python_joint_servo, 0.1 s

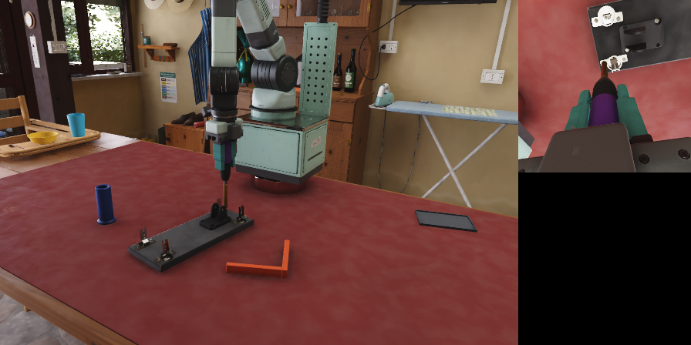R joints 10 29 16 139 -30 15 -47, 313 -7 918, 0 0 -100, 99 -16 0, 30. Camera 1125 572 1240, -82 -47 -33, -51 86 2
arm.servo_j([0.181, 0.498, 0.286, 2.426, -0.525, 0.269, -0.828])
arm.gripper.move(0.030)

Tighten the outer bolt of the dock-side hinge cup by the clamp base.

arm.servo_j([0.200, 0.493, 0.299, 2.427, -0.519, 0.274, -0.840])
arm.gripper.move(0.000)
